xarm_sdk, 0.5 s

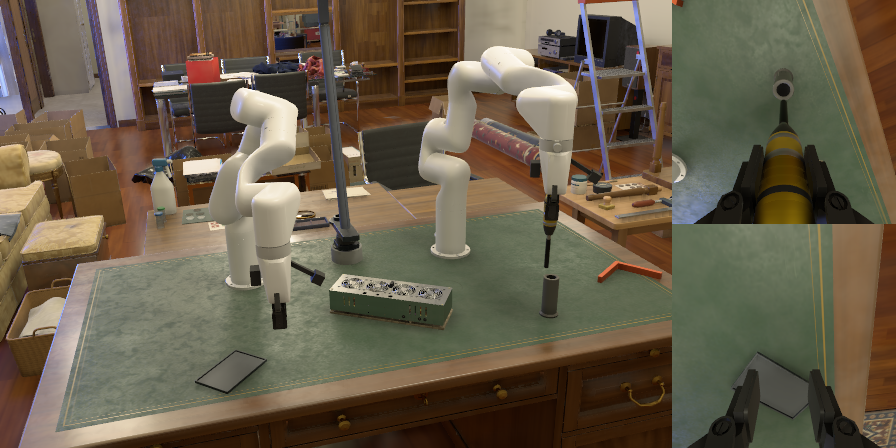R 567 -298 149, 0 0 -100, 99 -15 0, 40. L 517 398 294, 0 0 -100, 89 -46 0, 32. Camera 1867 -446 856, -91 20 -36, 24 97 -5
right.set_servo_cartesian([566.6, -297.9, 148.6, 179.8, -0.1, 81.4])
right.set_gripper_position(382)
left.set_servo_cartesian([516.9, 398.4, 294.4, 179.9, -0.1, 62.9])
left.set_gripper_position(307)

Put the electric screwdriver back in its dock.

right.set_servo_cartesian([566.7, -297.9, 148.5, 179.8, -0.1, 81.4])
left.set_servo_cartesian([523.3, 411.8, 291.7, 179.8, -0.6, 64.9])
left.set_gripper_position(0)
